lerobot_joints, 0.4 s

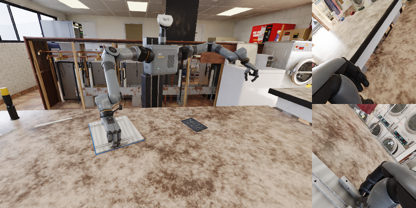R joints 57 84 -93 71 130 -11 -31, 592 -594 787, 13 -8 -99, 99 8 12, 0, tips 17 38 123, 24 55 125, 6 53 125, -14 42 57. L joints 63 100 -71 107 65 -60 71, 588 501 1003, 0 0 -100, -80 -60 0, 25, tips 17 -26 123, 25 -68 125, 6 -68 125, -13 -40 66. Torso joints 621. Base. Camera 1192 -722 1245, -79 47 -38, 50 87 2
{"right_j1.pos": 57.0, "right_j2.pos": 84.1, "right_j3.pos": -92.5, "right_j4.pos": 71.3, "right_j5.pos": 129.6, "right_j6.pos": -11.4, "right_j7.pos": -31.5, "right_grip.pos": 0, "right_thumb_x.pos": 17.4, "right_thumb_y.pos": 38.2, "right_thumb_z.pos": 122.9, "right_index_x.pos": 24.2, "right_index_y.pos": 54.8, "right_index_z.pos": 125.2, "right_middle_x.pos": 5.6, "right_middle_y.pos": 52.8, "right_middle_z.pos": 125.3, "right_ring_x.pos": -13.5, "right_ring_y.pos": 42.4, "right_ring_z.pos": 56.6, "left_j1.pos": 62.6, "left_j2.pos": 100.4, "left_j3.pos": -71.5, "left_j4.pos": 106.9, "left_j5.pos": 64.8, "left_j6.pos": -59.6, "left_j7.pos": 71.5, "left_grip.pos": 27, "left_thumb_x.pos": 17.0, "left_thumb_y.pos": -25.8, "left_thumb_z.pos": 123.4, "left_index_x.pos": 25.4, "left_index_y.pos": -67.8, "left_index_z.pos": 124.9, "left_middle_x.pos": 5.6, "left_middle_y.pos": -67.8, "left_middle_z.pos": 125.1, "left_ring_x.pos": -13.1, "left_ring_y.pos": -39.9, "left_ring_z.pos": 66.5, "t1.pos": 620.5, "forward.pos": 0.0, "left.pos": 0.0, "turn_left.pos": 0.0}

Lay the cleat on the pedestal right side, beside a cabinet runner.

{"right_j1.pos": 54.1, "right_j2.pos": 83.8, "right_j3.pos": -87.6, "right_j4.pos": 70.1, "right_j5.pos": 131.0, "right_j6.pos": -13.9, "right_j7.pos": -35.8, "right_grip.pos": 0, "right_thumb_x.pos": 19.0, "right_thumb_y.pos": 50.2, "right_thumb_z.pos": 118.8, "right_index_x.pos": 23.2, "right_index_y.pos": 47.8, "right_index_z.pos": 122.8, "right_middle_x.pos": 5.6, "right_middle_y.pos": 47.0, "right_middle_z.pos": 122.7, "right_ring_x.pos": -13.4, "right_ring_y.pos": 42.5, "right_ring_z.pos": 56.6, "left_j1.pos": 62.6, "left_j2.pos": 100.5, "left_j3.pos": -71.5, "left_j4.pos": 107.0, "left_j5.pos": 64.7, "left_j6.pos": -59.6, "left_j7.pos": 71.5, "left_grip.pos": 27, "left_thumb_x.pos": 17.0, "left_thumb_y.pos": -25.6, "left_thumb_z.pos": 123.5, "left_index_x.pos": 25.8, "left_index_y.pos": -67.7, "left_index_z.pos": 124.9, "left_middle_x.pos": 5.6, "left_middle_y.pos": -67.8, "left_middle_z.pos": 125.1, "left_ring_x.pos": -13.3, "left_ring_y.pos": -40.0, "left_ring_z.pos": 65.7, "t1.pos": 620.6, "forward.pos": 0.0, "left.pos": 0.0, "turn_left.pos": 0.0}
